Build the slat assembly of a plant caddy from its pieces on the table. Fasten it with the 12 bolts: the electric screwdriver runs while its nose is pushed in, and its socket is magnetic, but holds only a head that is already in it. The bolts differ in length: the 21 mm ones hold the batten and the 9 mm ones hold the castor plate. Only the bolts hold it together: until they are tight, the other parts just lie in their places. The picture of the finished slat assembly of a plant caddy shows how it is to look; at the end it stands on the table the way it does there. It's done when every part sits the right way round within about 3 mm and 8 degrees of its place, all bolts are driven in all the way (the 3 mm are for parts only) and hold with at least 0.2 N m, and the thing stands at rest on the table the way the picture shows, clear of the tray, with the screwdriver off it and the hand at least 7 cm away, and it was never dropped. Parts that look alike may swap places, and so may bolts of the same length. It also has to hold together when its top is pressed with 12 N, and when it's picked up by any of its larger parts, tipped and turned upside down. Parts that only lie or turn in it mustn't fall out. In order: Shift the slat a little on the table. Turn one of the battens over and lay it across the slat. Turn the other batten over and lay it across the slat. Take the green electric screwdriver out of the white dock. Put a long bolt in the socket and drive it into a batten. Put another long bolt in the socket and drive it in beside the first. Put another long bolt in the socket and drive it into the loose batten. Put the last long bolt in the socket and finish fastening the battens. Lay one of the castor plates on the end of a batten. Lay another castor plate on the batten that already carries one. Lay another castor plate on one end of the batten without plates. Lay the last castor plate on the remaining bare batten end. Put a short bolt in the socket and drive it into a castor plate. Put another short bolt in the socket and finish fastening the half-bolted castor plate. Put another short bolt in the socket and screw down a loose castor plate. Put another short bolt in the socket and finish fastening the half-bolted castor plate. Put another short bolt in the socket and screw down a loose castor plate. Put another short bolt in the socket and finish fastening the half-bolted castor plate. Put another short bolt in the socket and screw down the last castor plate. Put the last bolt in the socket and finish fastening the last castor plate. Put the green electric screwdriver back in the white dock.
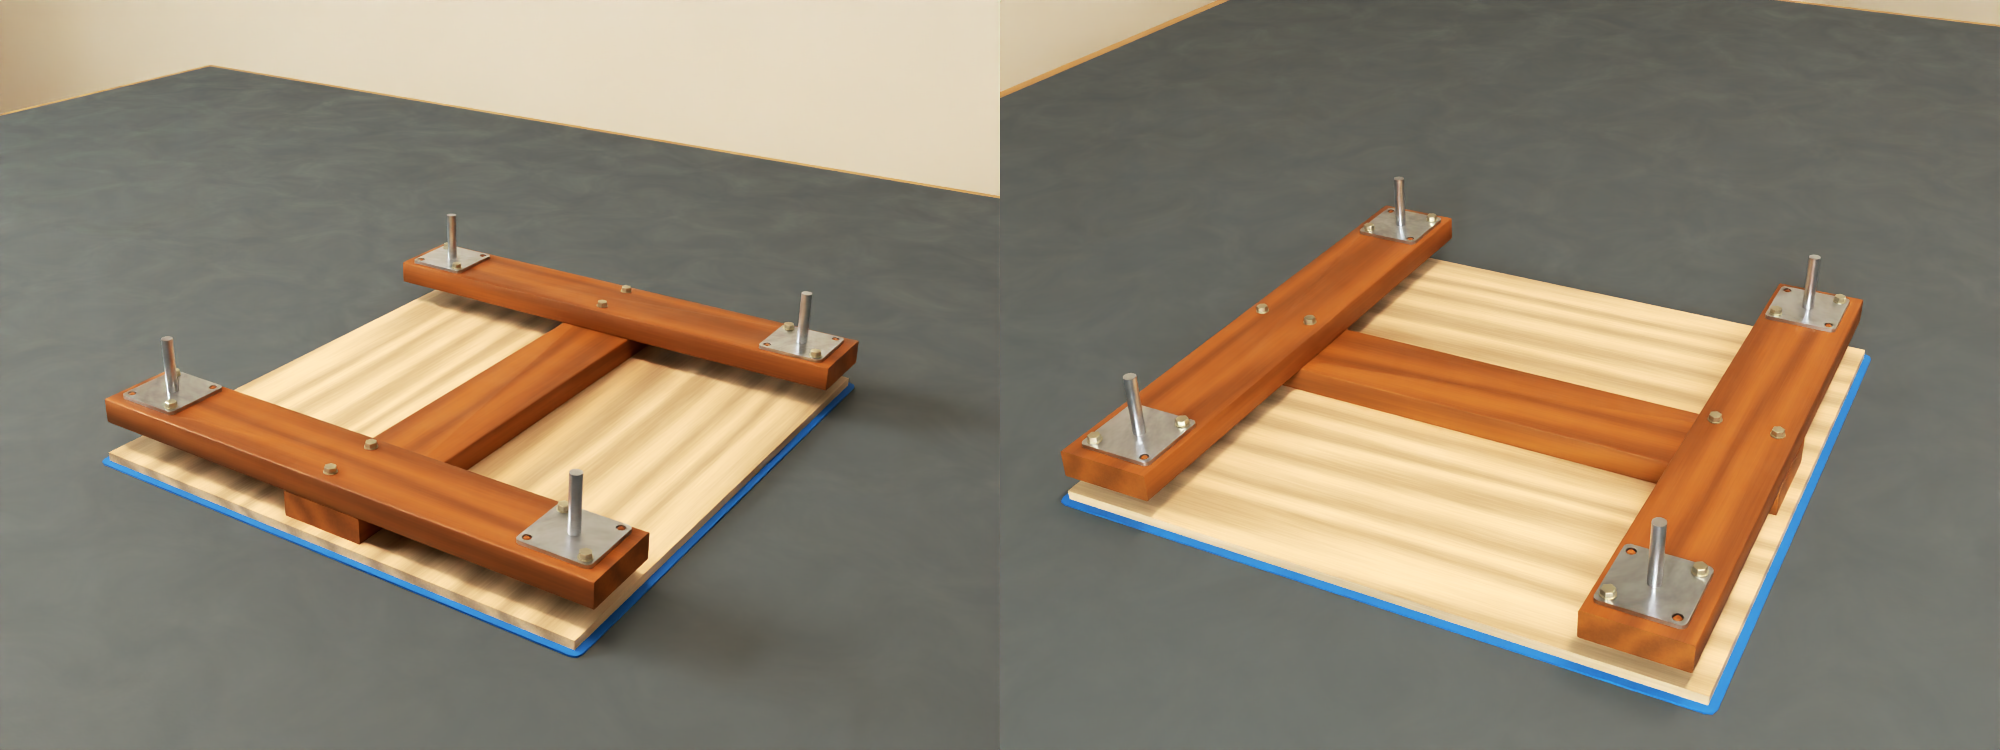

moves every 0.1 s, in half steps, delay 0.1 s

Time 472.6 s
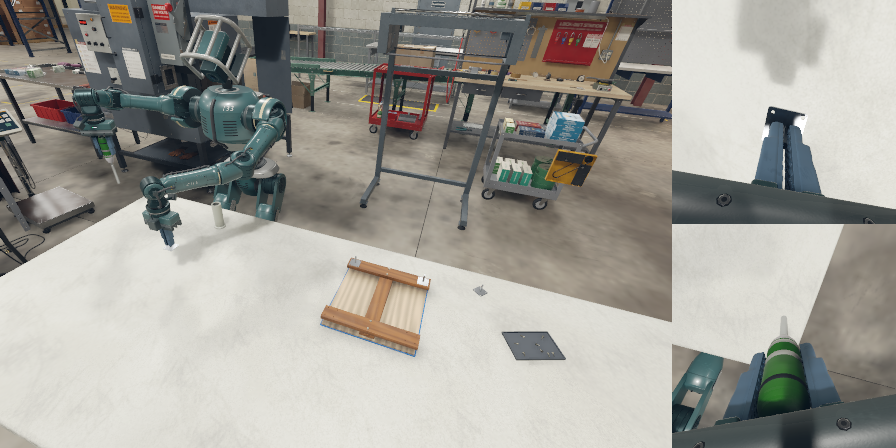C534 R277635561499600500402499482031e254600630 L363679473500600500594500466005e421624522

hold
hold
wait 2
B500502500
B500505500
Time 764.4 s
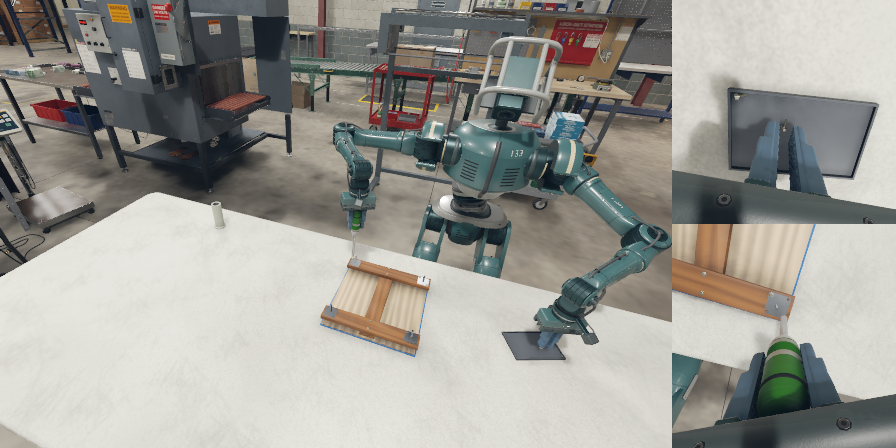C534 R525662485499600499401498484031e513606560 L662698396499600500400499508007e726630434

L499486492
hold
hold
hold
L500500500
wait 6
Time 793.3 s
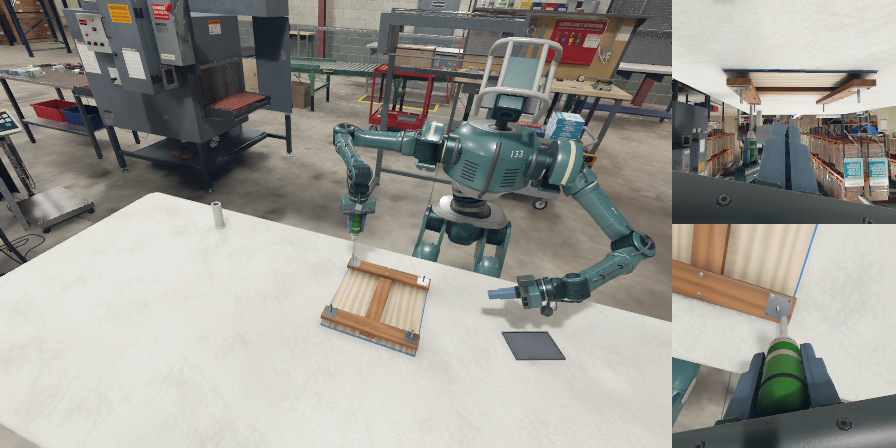C534 R525666485499600498401499483031e513607559 L620676427410534526469489406002e735648449

L468490525537488519500
R498508500 L481496514523492512500
L494500503
R500508500
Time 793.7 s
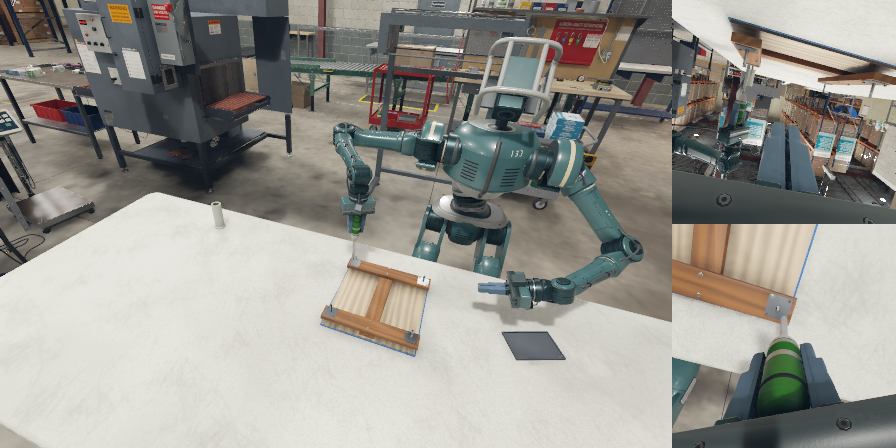C534 R525666485499600498401499483031e513606559 L617675429406523526474501403002e733652452

hold
hold
hold
hold
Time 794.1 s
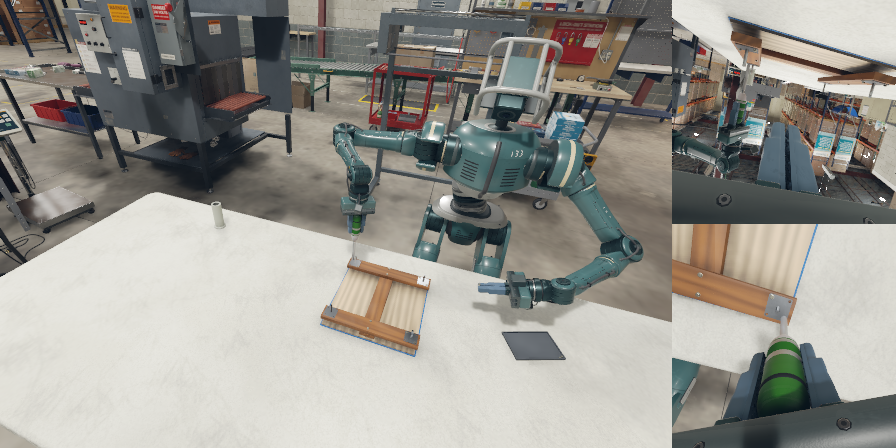C534 R525666485499600499401499483031e513606559 L617675429406523526474501404002e733652452

hold
hold
hold
R500508502500500500500
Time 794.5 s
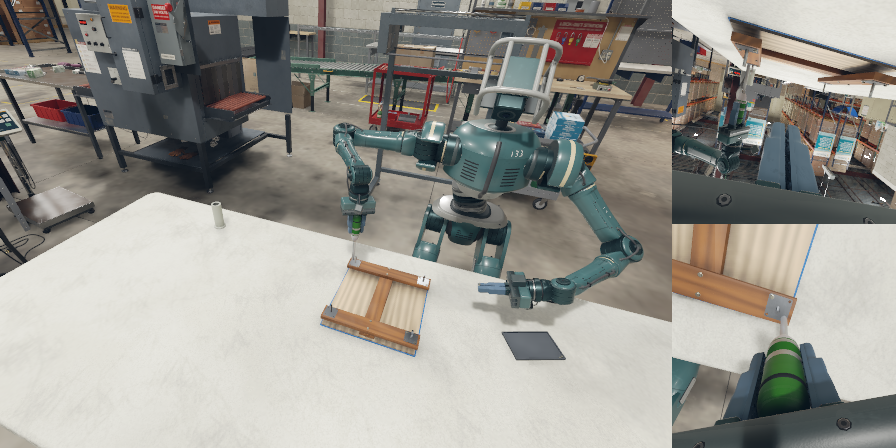C534 R525666485499600499401499483031e513606559 L617675429406523526474501404002e733652452

hold
hold
hold
hold
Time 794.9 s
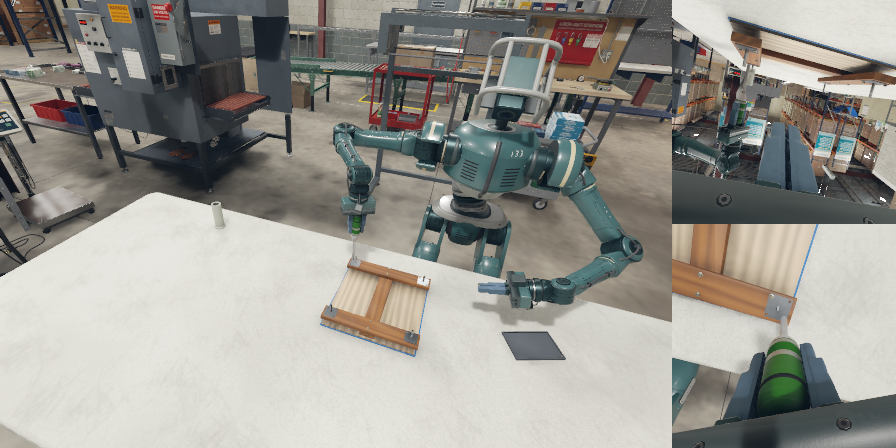C534 R525666485499600498401499483031e513606559 L617675429406523526474501404002e733652452

hold
hold
hold
hold
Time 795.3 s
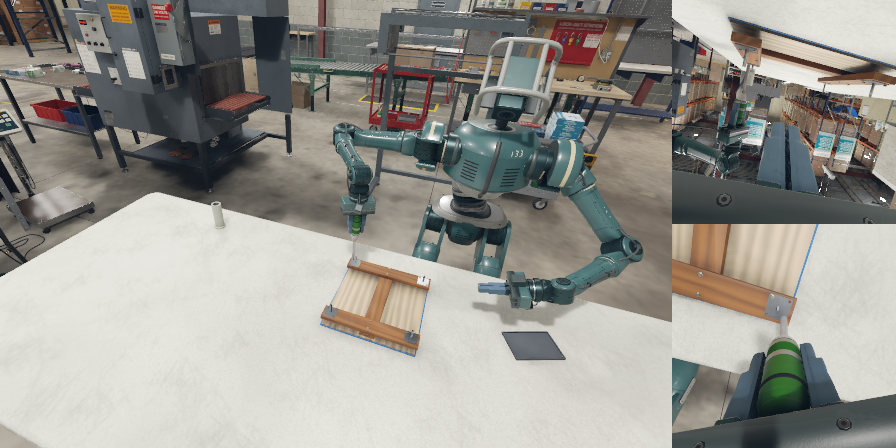C534 R525666485499600498401499483031e513606559 L617675429406523526474501404002e733652452

hold
hold
hold
R500500502
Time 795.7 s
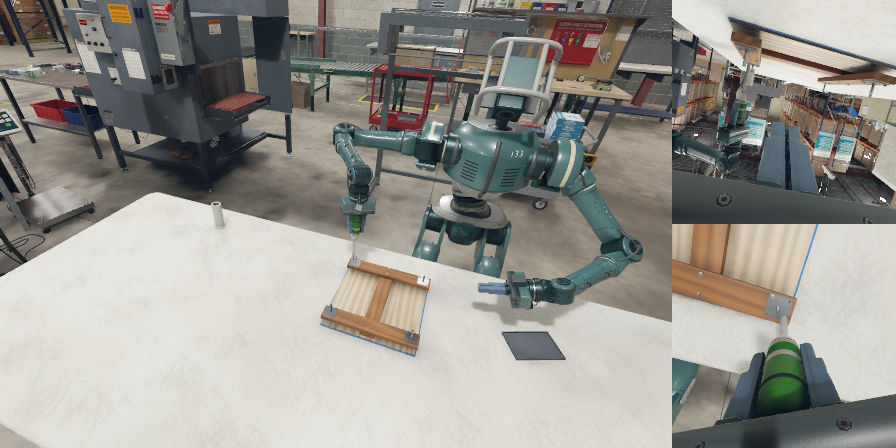C534 R525666485499600498401499483031e513606559 L617675429406523526474501404002e733652452

R500496502
R500498502
hold
R500504502
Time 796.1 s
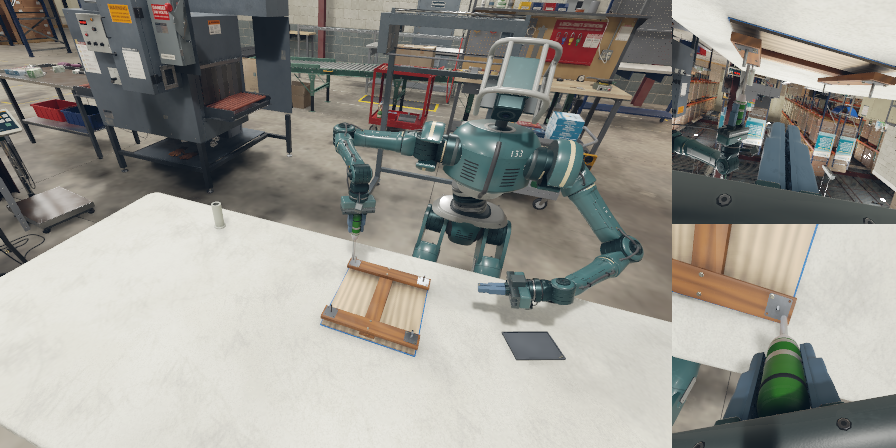C534 R525665485499600498401499483031e513606560 L617675429406523526474501404002e733652452

R500506500
R500510500
R498512500
hold
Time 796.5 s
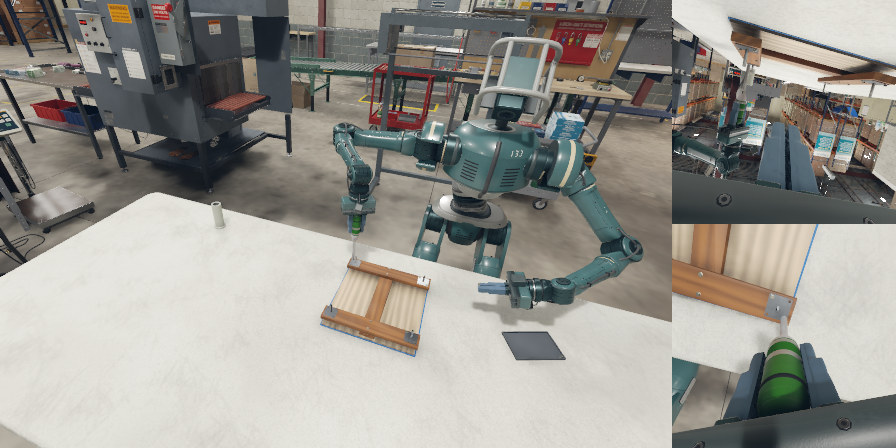C534 R525666485499600498402499482031e513606559 L617675429406523526474501404002e733652452

hold
hold
hold
hold
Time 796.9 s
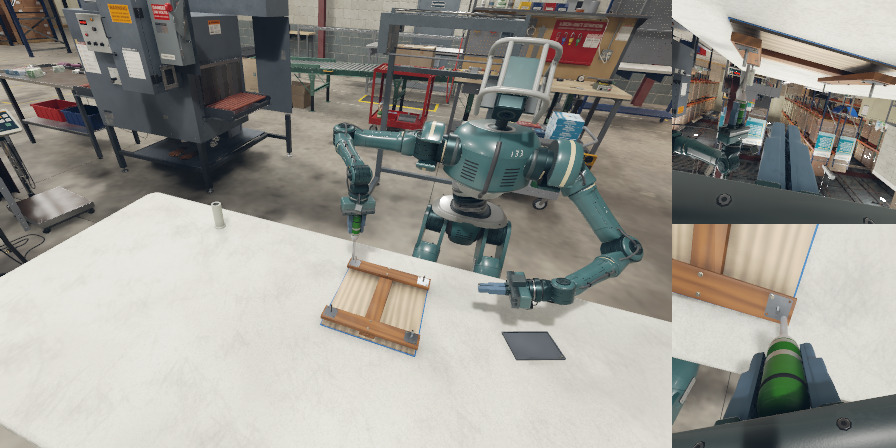C534 R525666485499600498401499483031e513606559 L617675429406523526474501404002e733652452

hold
hold
hold
hold
